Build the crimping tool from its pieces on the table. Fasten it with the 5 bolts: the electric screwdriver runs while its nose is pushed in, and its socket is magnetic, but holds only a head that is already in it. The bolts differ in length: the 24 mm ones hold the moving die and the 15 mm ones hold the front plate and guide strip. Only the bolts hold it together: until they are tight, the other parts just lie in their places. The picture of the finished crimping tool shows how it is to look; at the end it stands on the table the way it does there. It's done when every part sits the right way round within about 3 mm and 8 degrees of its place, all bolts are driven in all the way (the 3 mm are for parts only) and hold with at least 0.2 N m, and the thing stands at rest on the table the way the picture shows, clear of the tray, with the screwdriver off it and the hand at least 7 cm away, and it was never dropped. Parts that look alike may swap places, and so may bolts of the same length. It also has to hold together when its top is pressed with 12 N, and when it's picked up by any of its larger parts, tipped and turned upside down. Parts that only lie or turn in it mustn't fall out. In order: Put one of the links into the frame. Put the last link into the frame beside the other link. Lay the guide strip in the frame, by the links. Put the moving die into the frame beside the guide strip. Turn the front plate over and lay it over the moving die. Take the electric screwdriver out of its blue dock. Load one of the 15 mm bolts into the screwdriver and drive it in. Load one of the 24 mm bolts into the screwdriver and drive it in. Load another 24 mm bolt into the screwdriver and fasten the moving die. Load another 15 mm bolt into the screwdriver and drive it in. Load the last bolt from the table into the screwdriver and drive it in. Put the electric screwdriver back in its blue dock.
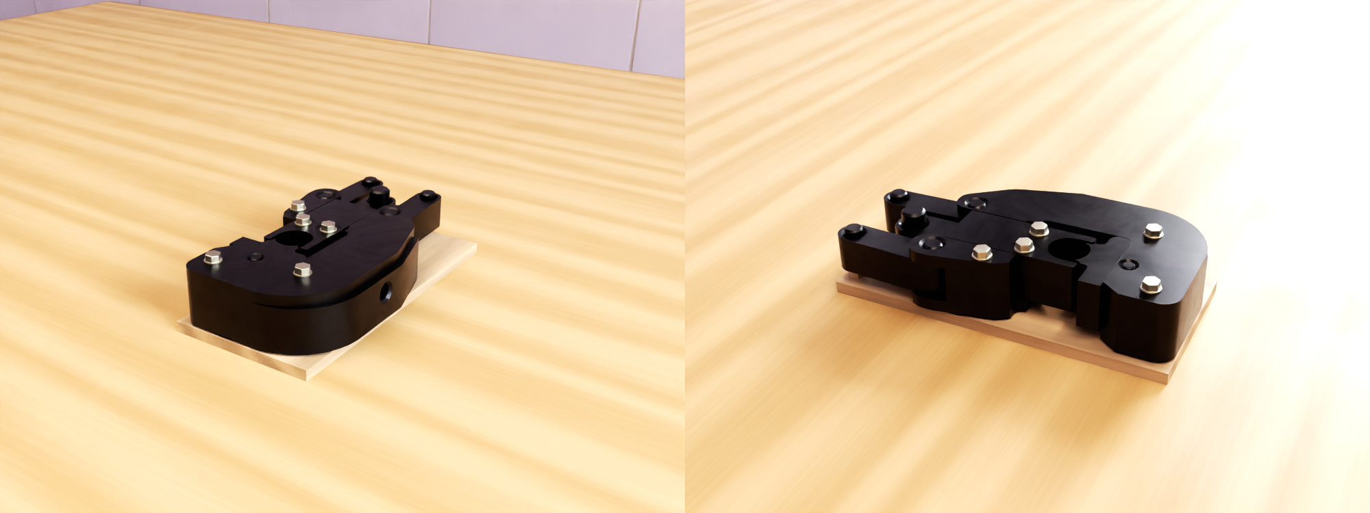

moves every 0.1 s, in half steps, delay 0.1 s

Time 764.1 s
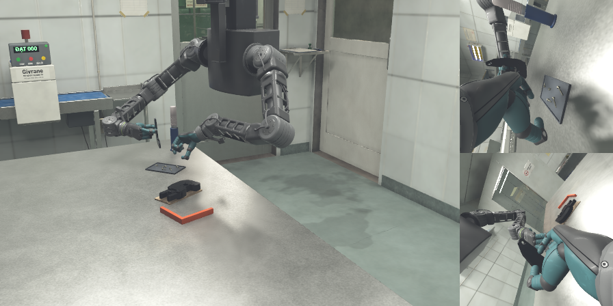C517 R422634775595505530529508405015t517526606i518569607m507545563r490543556e409604857 L444655743440571464561512422028t516483607i516424607m506456574r490459566e542613669

R510496495503498497500 L473470567483520525500e459524525
R508496497 L478464568483518525500
R508496497500498497500 L480460568482518527500
R505496497 L482458564482516527500
R504496495 L480456559481514528500
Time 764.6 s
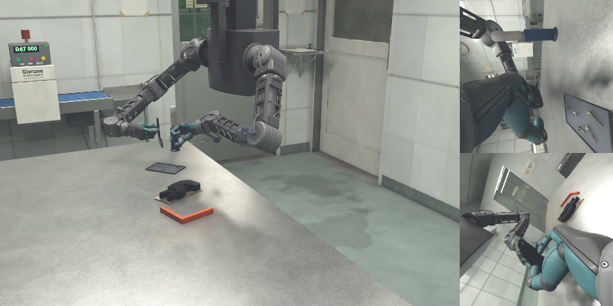C517 R424633774595502531531509405015t517526606i518569607m507545563r490543556e409604857 L438646760420550466545511411028t516483607i516424607m506456574r490459566e533618676

R503496497 L480456554482512530500
R503498500501498498500 L483454549483510528500e464510527
R503498500 L487460542485508524500
R503498497 L489470530488506516500
R503498497 L493482518492504509500
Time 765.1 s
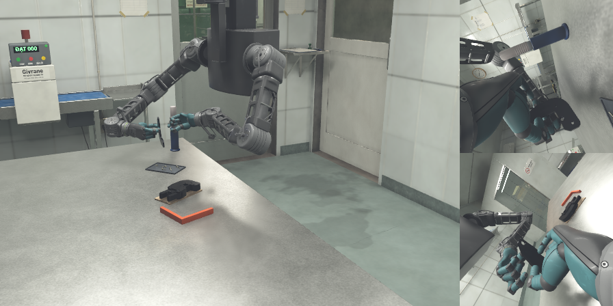C517 R425633773595501532532509406015t517526606i518569607m507545563r490543556e409605856 L433633774408524468534507406028t516483607i516424607m506456574r490459566e524622683

hold
hold
hold
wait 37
Rt502510496
hold
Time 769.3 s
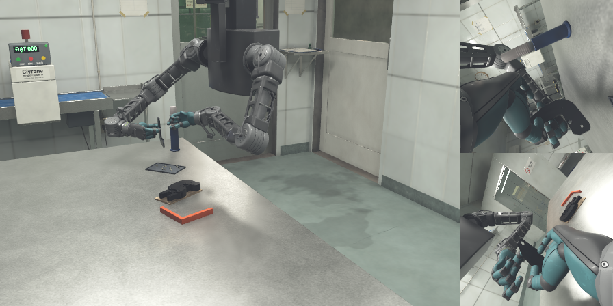C517 R425633773595501532532509406015t517526606i518569607m507545563r490543556e409605856 L433631775407521469533505406028t516483607i516424607m506456574r490459566e522622685

hold
hold
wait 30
Rt500511496
hold
hold
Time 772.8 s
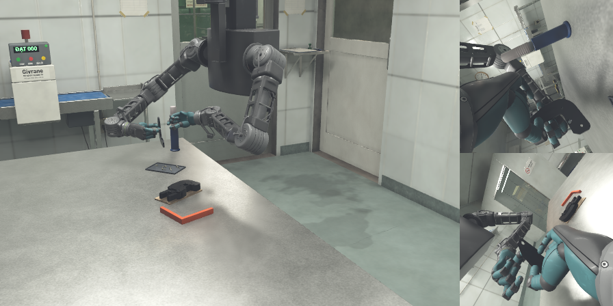C517 R425633773595501532532509406015t517526606i518569607m507545563r490543556e409605856 L433631775407521469533505406028t516483607i516424607m506456574r490459566e522622685

Rt501511496
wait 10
Rt502511496
hold
hold
hold
hold
hold
hold
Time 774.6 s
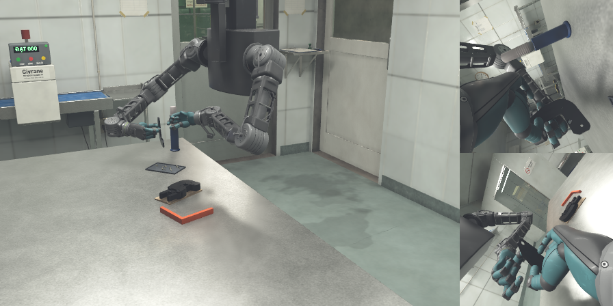C517 R425633773595501532532509406015t517526607i518569607m507545563r490543556e409605856 L433631775407521469533505406028t516483607i516424607m506456574r490459566e522622685

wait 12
Ri501490496
hold
hold
hold
hold
hold
Rt501511496
hold
hold
L493510499499500504500
L484526497498500511500
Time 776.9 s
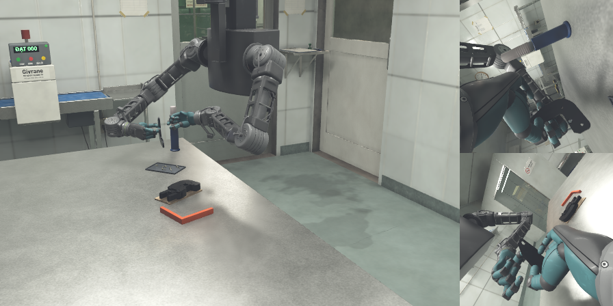C517 R425633773595501532532509406015t517526607i517569607m507545563r490543556e409605856 L433631775407521469533505406028t516483607i516424607m506456574r490459566e522622685

L474536493497500516500
L465540491494500516500
L465530491495500512500
L468516491
L480506493
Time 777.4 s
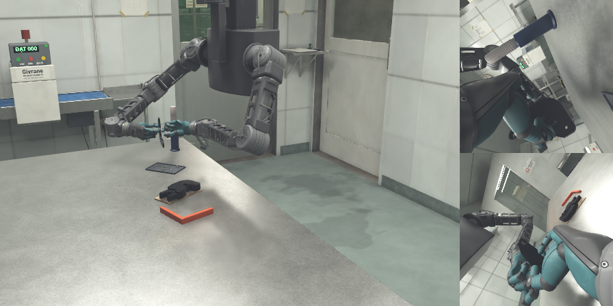C517 R425633773595501532532509406015t517526607i517569607m507545563r490543556e409605856 L425639773406509468532506406028t516483607i516424607m506456574r490459566e523624687

hold
hold
Rt500511496
hold
hold
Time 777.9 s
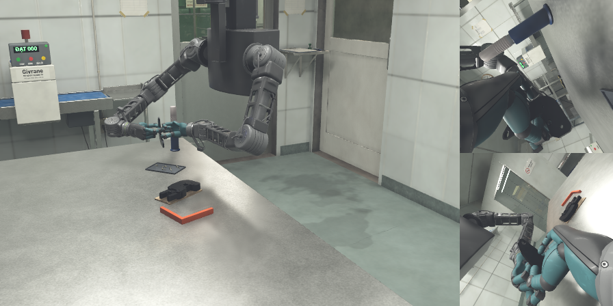C517 R425633773595501532532509406015t517526607i517569607m507545563r490543556e409605856 L423640772406508468532506405028t516483607i516424607m506456574r490459566e522624688

hold
Lt500498499i500501500
Lt500495499i500504499m500500498r500500498
Lt501491498i501508498m500500497r500500497
Lt501490498i501509498m500500497r500500497
Lm500500497r500500497
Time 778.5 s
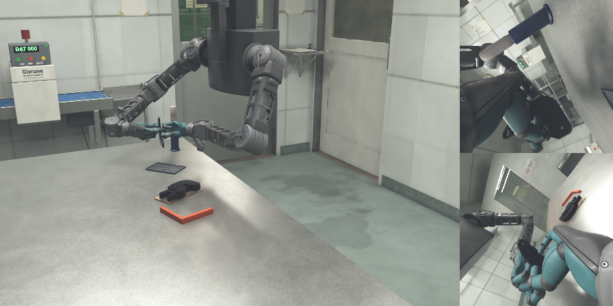C517 R425633773595501532532509406015t516526607i517569607m507545563r490543556e409605856 L423640772406508468532506406021t516478606i517428606m506456573r490459565e522624688

Lt501505501i499496502m500500503r500500502
L500500500t500503501i500501501m500500503
Lt500499500i501505500m500500499r500499500
R500500500498500499500 Lt500491498i502511497r500500497
R500500500500500500500 Lr500500497
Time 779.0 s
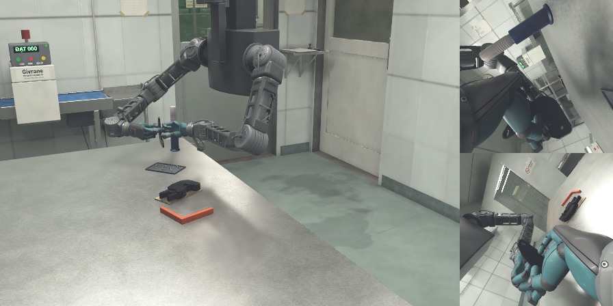C517 R425633773595501532532509406015t516526607i517569607m507545563r490543556e409605856 L423640772405508468532506405018t517477606i517431607m506456573r490459565e522624687

Ri502489495 Lt500490497i501510496m500500497r500500497
Li501511496m500500497r500500497
Lt501490497m500500497
Lt501490496m500500497r500499497
Lm500500497
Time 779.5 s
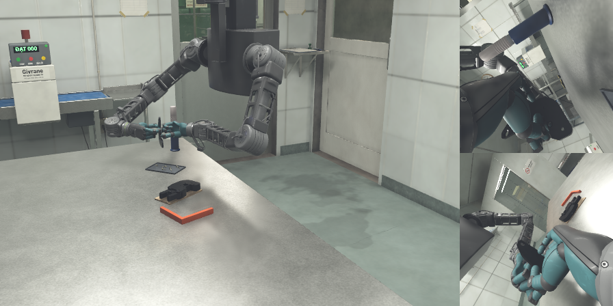C517 R425633773595501532532509406015t516526607i517569607m507545563r490543556e409605856 L423640772406509468532506406016t517476607i517432607m506456568r490459560e522624688

Li502512495m500500497r500499498
Lm500499498r500499498
Lm500499498
Lr500499499
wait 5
Rt502510496
hold
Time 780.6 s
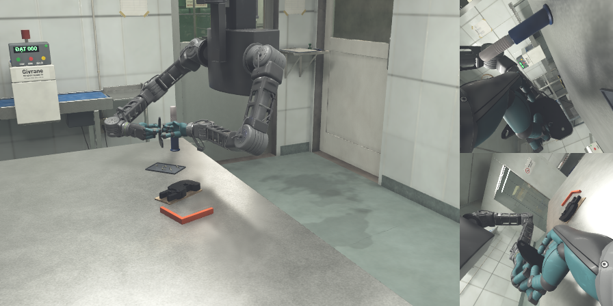C517 R425633773595501532532509406015t516526607i517569607m507545563r490543556e409605856 L423640772406508468532506405017t517476607i517432608m506455563r490457556e522624688

Lt500490496
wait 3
Lt500490497
Lt500495498i501506498
Lt500501500i500499500
Lt500503500i500498500
Lt499505500i499495500
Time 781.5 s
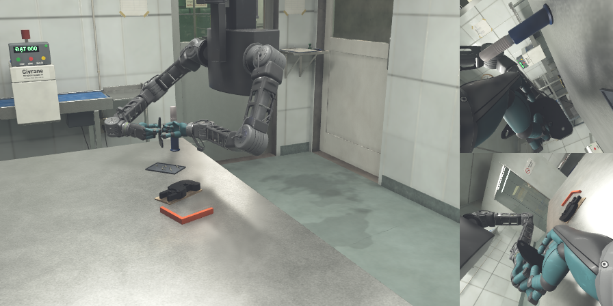C517 R425633773595501532532509406015t516526607i517569607m507545563r490543556e409605856 L423640772406508468532506406017t517476607i517432608m506455563r490457556e522624688

Lt499505500i499493500m500501503r500501503
R500498500 Li499494500m500501507r500501505
Li500497500m500502507r500501505
Lt500501500i500499500m500500506r500501505
Lt500502500i500499500m500500505r500501505
